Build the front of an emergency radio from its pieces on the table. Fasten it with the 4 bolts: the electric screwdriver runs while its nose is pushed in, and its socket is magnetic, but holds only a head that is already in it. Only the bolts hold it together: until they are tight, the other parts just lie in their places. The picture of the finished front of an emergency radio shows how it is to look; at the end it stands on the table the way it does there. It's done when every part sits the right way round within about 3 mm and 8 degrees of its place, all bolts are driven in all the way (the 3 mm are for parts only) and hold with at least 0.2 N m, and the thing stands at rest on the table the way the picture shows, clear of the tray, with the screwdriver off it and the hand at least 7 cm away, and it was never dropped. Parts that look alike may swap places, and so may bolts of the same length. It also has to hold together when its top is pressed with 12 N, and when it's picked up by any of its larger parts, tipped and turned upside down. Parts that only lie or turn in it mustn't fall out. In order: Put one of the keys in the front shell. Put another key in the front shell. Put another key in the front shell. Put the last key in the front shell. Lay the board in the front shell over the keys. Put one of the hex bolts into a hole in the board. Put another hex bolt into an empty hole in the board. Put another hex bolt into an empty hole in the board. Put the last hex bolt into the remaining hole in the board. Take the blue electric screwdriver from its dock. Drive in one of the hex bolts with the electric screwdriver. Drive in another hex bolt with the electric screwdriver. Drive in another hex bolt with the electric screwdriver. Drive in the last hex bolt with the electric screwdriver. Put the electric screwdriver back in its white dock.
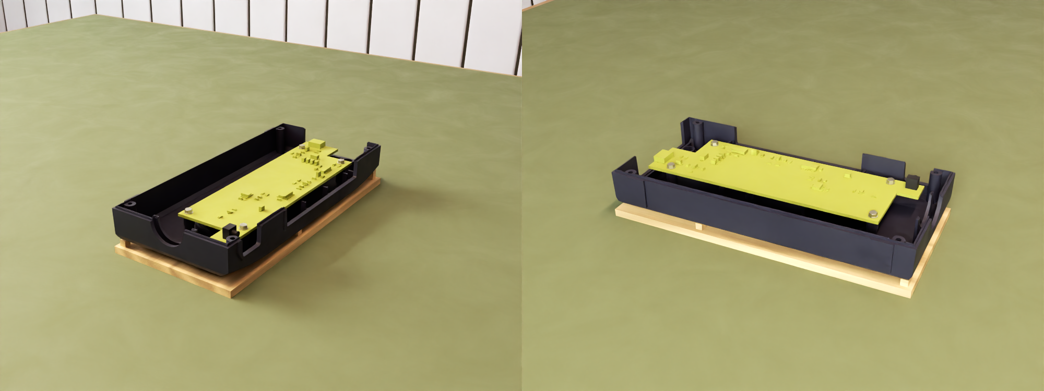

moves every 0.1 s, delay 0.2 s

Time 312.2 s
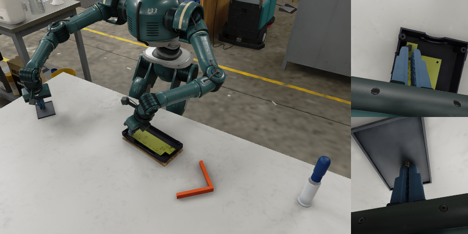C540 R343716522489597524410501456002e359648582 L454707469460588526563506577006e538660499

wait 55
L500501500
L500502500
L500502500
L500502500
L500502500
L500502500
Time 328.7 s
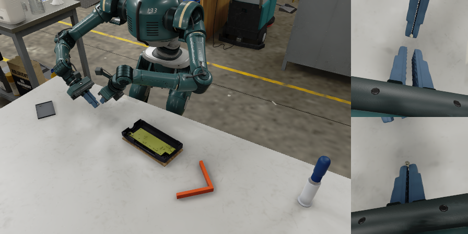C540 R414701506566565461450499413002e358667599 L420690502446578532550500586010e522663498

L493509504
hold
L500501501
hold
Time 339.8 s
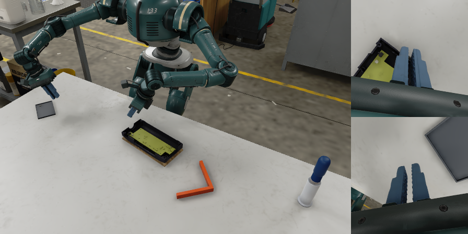C540 R359700520534594501407534513009e352645593 L456696481451587511521499598006e554656503

R460517508517525514500 L507520497
R470522506512519511500 L503517499
R483521503507510507500 L500510500
R494517501 L499504500
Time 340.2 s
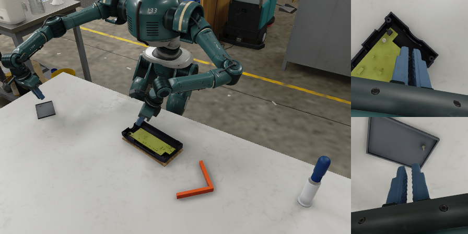C540 R341706525520596517417507555009e357644584 L461704478453588508517500599006e556657505

R500511500500500501500
hold
R500501499
hold
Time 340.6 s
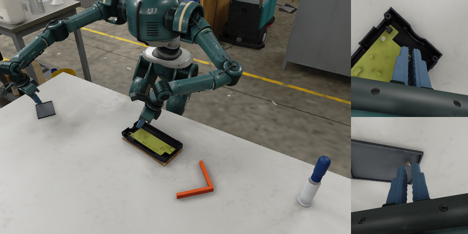C540 R338712525517596520420501560009e359646582 L461706478453588508517500599006e556657505

hold
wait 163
R500500500500501500500
R501505500500504500500 L501501500
R502510500500508500500 L501502501499500501500
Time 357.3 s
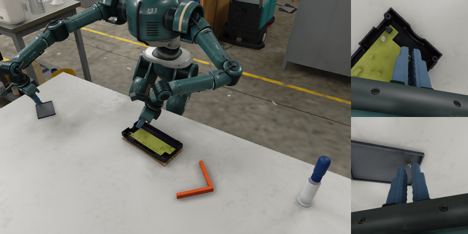C540 R338712525517597520420501560009e359646582 L461706478453588508517500599006e556657505

R502511500500507500500 L501502501
R501509500500504500500 L501501500
R501506501
R501502501500500500491
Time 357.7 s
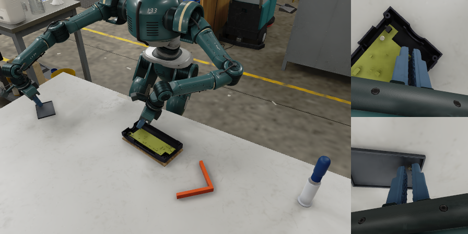C540 R339715525518597519426501567009e359648582 L461707478452587507517501599006e557657506

hold
hold
hold
hold
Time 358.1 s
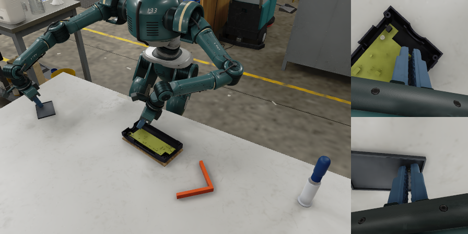C540 R339716525518597518426501567006e359648583 L461707478452587507517501599006e557657506

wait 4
Le499506502
hold
hold
hold
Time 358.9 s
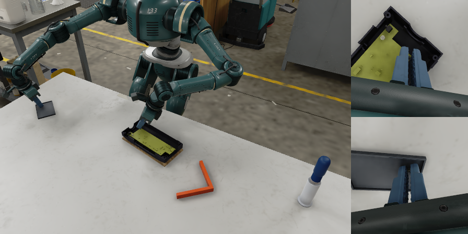C540 R339716525518597519426501567006e359648583 L461707478452587507517501599006e557659506

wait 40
R501501498 L499501500501500500500
R502500495 L499501499502500500500
R503500493
R503501494
R503502496
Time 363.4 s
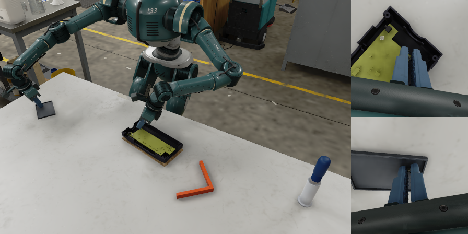C540 R340716524519596519426501567006e361648580 L461707478452587509517499599006e556659506

R501502498500500500515
R500502500500500500506
R500502500
hold
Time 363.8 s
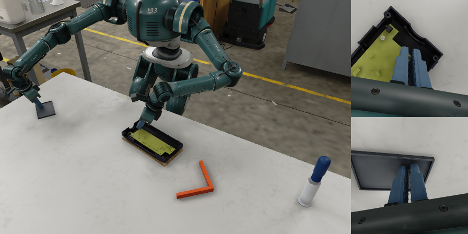C540 R341716522518596519426501567011e362648579 L461707478452587509517499599006e556659506

hold
L500500500
hold
R500498501
R500494502500499500500
R501492504500495500500
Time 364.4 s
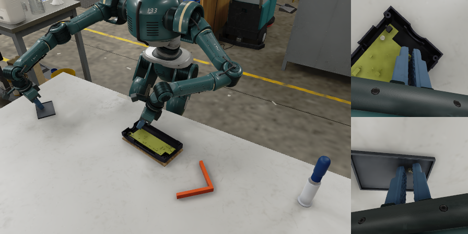C540 R341716522518597519426501567012e361648579 L461707478452587509517499599006e556659506

R503493506500490500500
R503495507500488500500
R502497507500490500503
R502498504500494500500
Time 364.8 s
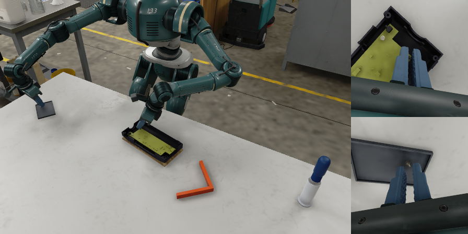C540 R342713525516597521419501558012e358647583 L461707478452587509517499599006e556659506

R501499502500498500494
hold
hold
hold
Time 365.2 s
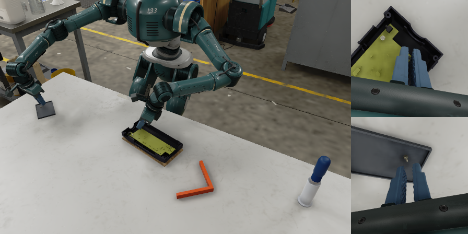C540 R342712526515597521416501554008e357647585 L461707478452587509517499599006e556659506

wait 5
Le498512504
hold
hold
hold
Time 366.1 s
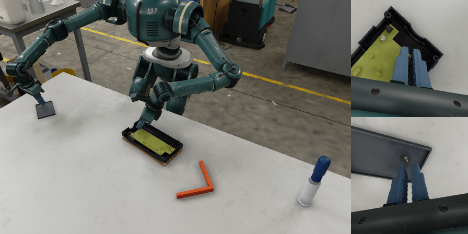C540 R342713526515597521416501554008e357647585 L461707478452587509517499599006e555662507

hold
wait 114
R500503499
R500506498500501500500 L500501501
R500509498
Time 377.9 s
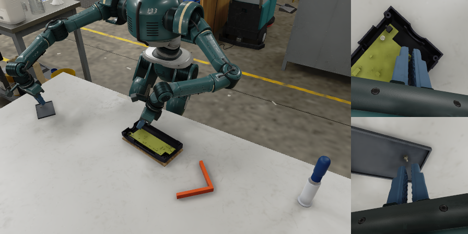C540 R342713526515597521416501554008e357647585 L461707478452587509517499599006e555662507

R500508499 L500502500
R501505500 L500502500
R500502501 L500502500
R500501501500500500492 L500502500499500501500
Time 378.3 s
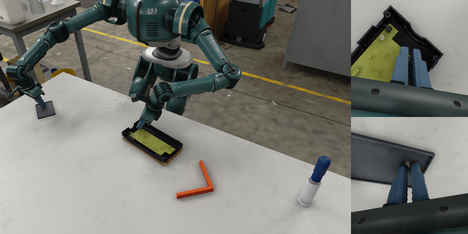C540 R342716525515597521416501554008e358648583 L461708478452587509517499599006e555662507

L500502500498500501500
L500502500498500502500
L500502500499500501500
L500502500
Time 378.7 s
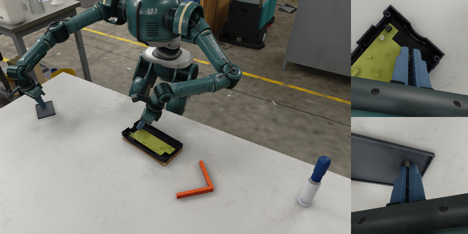C540 R342716525515597521416501554002e358648584 L461708478451587507517502599006e556663508

hold
hold
hold
hold
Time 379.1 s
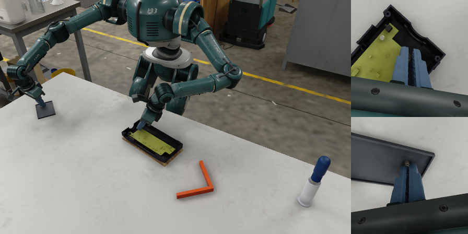C540 R342716525515597521416501554002e358648584 L461709478450587506517502599006e557663508

Le499504502
hold
hold
hold
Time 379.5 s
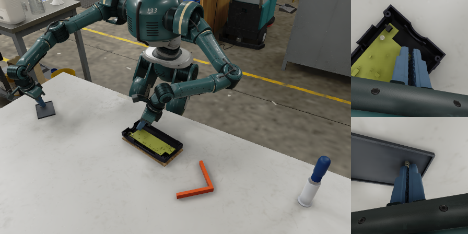C540 R342716525515597521416501554002e358648584 L461709478450586506517502599006e556664508

hold
hold
hold
hold
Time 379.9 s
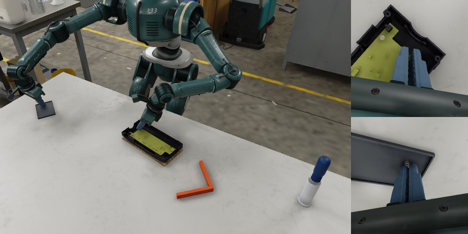C540 R342716525515597521416501554002e358648584 L461709478450586506517502599006e556664508

hold
hold
hold
hold
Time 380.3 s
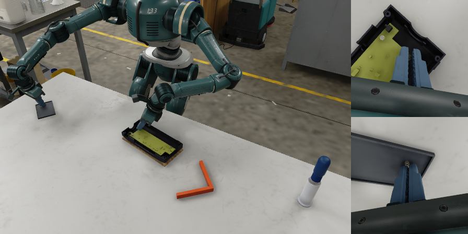C540 R342716525515597521416501554002e358648584 L461709478450586506517502599006e556664508

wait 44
R500499500 L500501501500500500515
R500494500 L500501501500500500504
R500486500
R500477500
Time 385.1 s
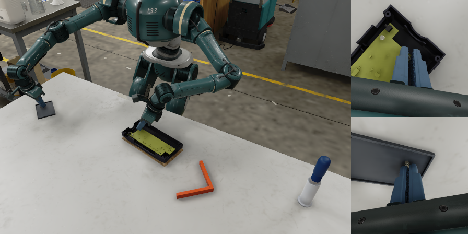C540 R342716525515597521416501554002e358648584 L461709478450587506517502599013e557664508

R501473501 L500499499
R501476501 L500495499
R500483500 L500491500
R500491499 L500487500
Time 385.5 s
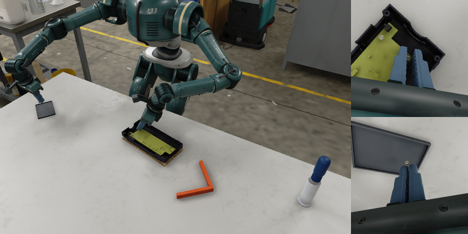C540 R343706526515597521416501554002e356643586 L461709478450587506517502599010e556664508

L500486500
L500486500
L500488501
hold
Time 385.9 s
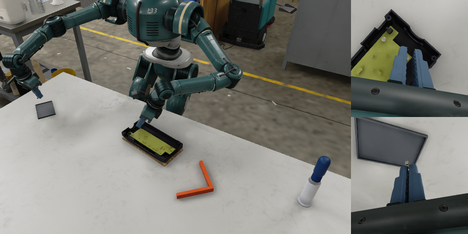C540 R342703526515597521416501554002e356642586 L461703478450587506517502599010e557662507

L500498500
L500500500
hold
hold
hold
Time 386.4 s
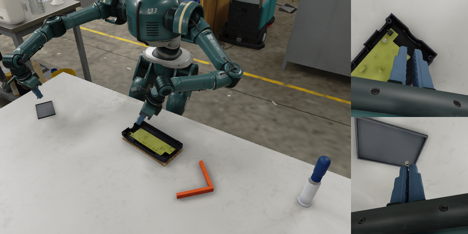C540 R342703526515597521416501554002e356642586 L461701478450587506517502599010e557661507

hold
B500503500
B500507500
B500511500
B500515500
B500520500
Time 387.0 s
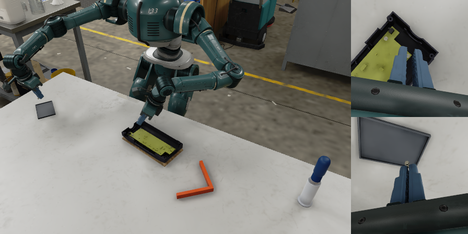C540 R345703524515597521416501554002e358642585 L463701477450587506517502599010e559661506

B500524500
B500527500
B500530500
B500532500
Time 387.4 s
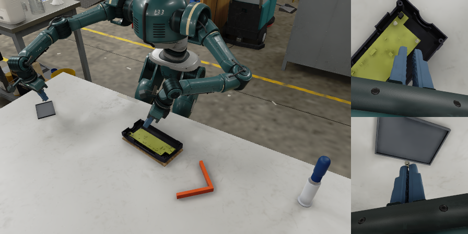C540 R353703519515597521416501554002e366642580 L472701472450587506517502599010e567661501

B500535500
B500537500
B499538500
B499538500
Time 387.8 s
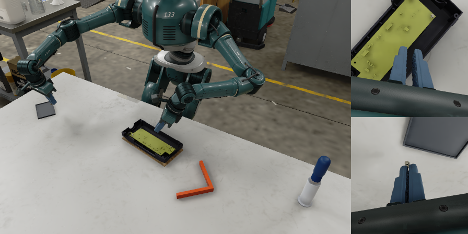C540 R366703512515597521416501554002e379642572 L484701465450587506517502599010e580661493

B500539500
B500538500
B500537500
B500535500
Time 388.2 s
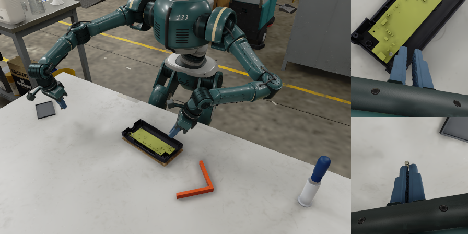C540 R380703503515597521416501554002e393642564 L499701456450586506517502599010e594661485

B500534500
B500532500
B500529500
B500525500
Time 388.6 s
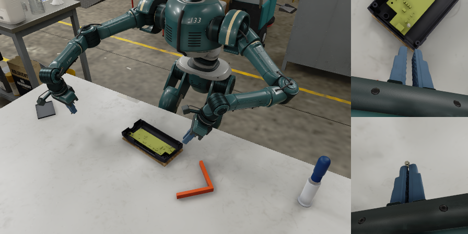C540 R393703496515597521416501554002e406642556 L511701449450586506517502599010e607661478

B500521501
B500518501
B500514500
B500509499
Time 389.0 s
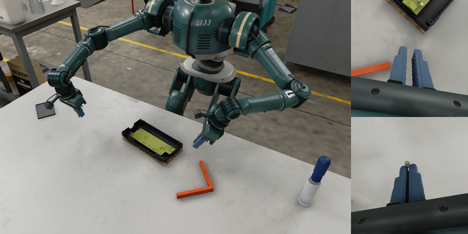C540 R401703491515597521416501554002e414642551 L520701444450586506516502599010e615661473

B500504500
hold
hold
hold
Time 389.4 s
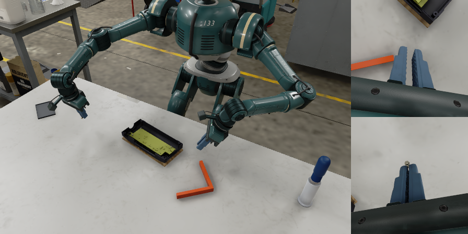C540 R403703490515597521416501554002e416642550 L522701443450586506516502599010e617661472

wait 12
R506500500498497498500 L497499504500501500500
R514499501495492495500 L493496510501503501500
R527498501490485491500 L486493519501505502500
R540497501485478487500 L479490527502507502500
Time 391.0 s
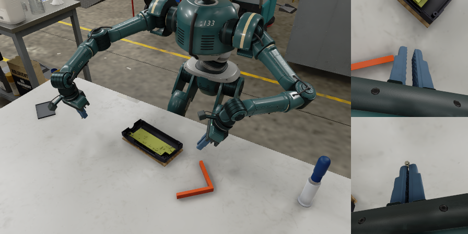C540 R405703490516597520414504551002e415643552 L521701444450586507518502598010e617661472

R550495501480472485500 L474487534502509503500
R553495502478470485500 L471485536502510504500
R555495502476470486500 L470486537503510504500
R556494500474470487500 L470488537503510504500
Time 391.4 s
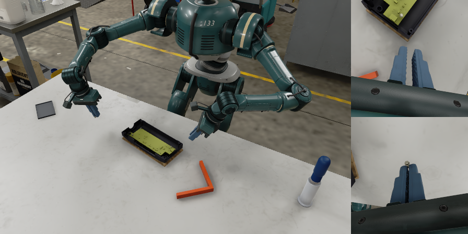C540 R422701490529596504405528516002e410647565 L511696456448584515528501596010e610664469

R557494500471470489500 L472490536502509504500
R556495500470472490500 L474492534502508504500
R555495500470473492500 L474494532502507504500
R554495499469475494500 L474497529502507504500
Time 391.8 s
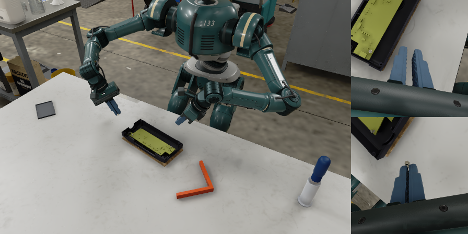C540 R446699491546587484416538462002e408653575 L499691472446580525541499591010e600668467

R553497499470478496500 L477504525501505503500
R551499498472481497500 L479511520501503502500
R546502497477485498500 L484513514
R540507495483489499500 L489512508
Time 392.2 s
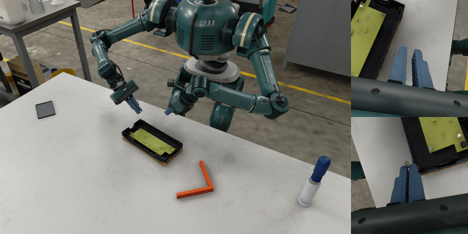C540 R469697490560573468438517423002e410661579 L489691484445577531549500587010e591672468

R529510494489494500500 L494508504
R518511494
R509507496
R503503498
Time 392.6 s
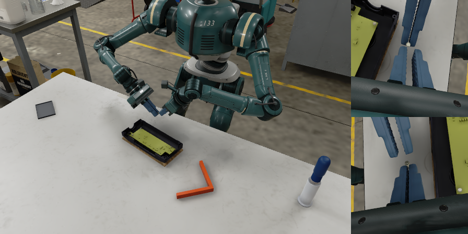C540 R484700488566565461450499413002e414667576 L485695487445577532550499587010e588674469

hold
hold
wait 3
L500500501
hold
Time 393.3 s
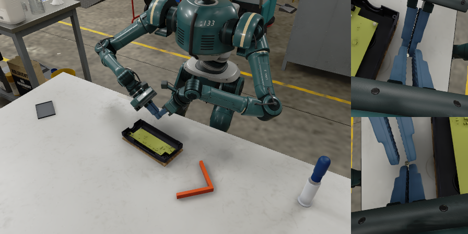C540 R485701487566565461450499414002e414667576 L485695487445577532550499587010e588674469

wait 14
L499502499
L497505499
L496506500
L497505501
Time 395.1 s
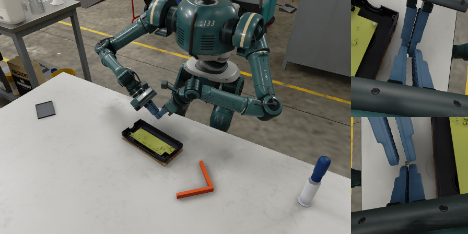C540 R485701487565565461450499414002e414667576 L484696487445577532550499587010e588674469

hold
L500501500500500500490
hold
L500500500
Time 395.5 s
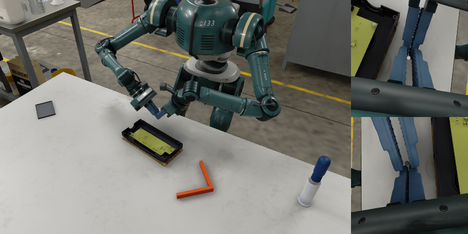C540 R485701487566565461450499414002e414667576 L483697487445577532550499587010e587675469

hold
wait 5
Le499504502
R500500500500500500514
R500500500500500500508
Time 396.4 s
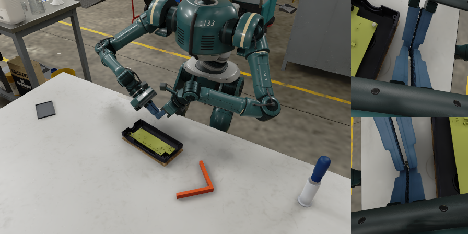C540 R485701487566565461450499414002e414668576 L483697487445577532550499587006e587676470

hold
hold
hold
R497497502
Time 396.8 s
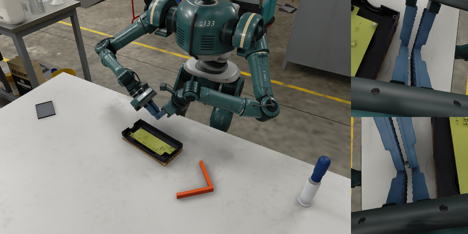C540 R485701487566565461450499414009e414668576 L483698487445577532550499587006e587676470

R494494504
R494495503
hold
hold
hold
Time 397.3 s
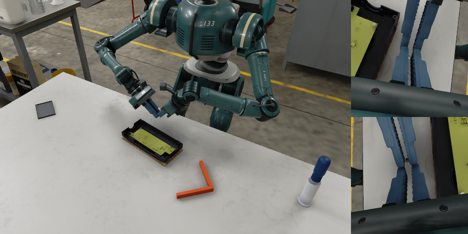C540 R483700489565565461450499414009e413666577 L483697487445577532550499587006e587676470

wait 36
R497497502 L502496498
R491493505 L506491494
R483490508 L508488487499501499500
R477490509 L507488481498502498500
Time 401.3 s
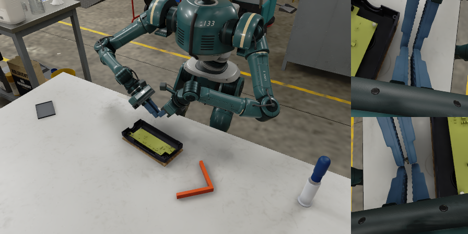C540 R482699489566565461450499414009e412666579 L484696487445577532550499587006e588675469

R472491510 L505491472498503497500
R469492510 L502494465497504497500
R465493510 L499497459497504496500
R463494511 L496499457496504495500
